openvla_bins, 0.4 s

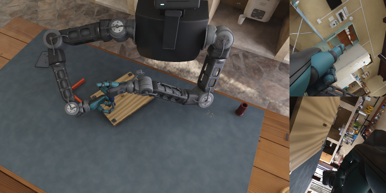R -160 65 1202, 91 41 -2, 37 -80 47, 0, tips 18 39 106, 20 51 108, 7 44 68, -10 41 60. L -217 -75 1044, -86 -46 23, 51 -70 50, 0, tips 65 -96 79, 22 -33 66, 5 -34 70, -11 -31 67. Base. Camera 1172, 0 -54 -84

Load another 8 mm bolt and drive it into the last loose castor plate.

128 128 128 128 128 128 0 128 128 128 128 128 128 128 128 128 128 128 128 127 127 129 128 128 128 0 128 128 128 128 128 128 128 128 128 128 128 128 128 128 128
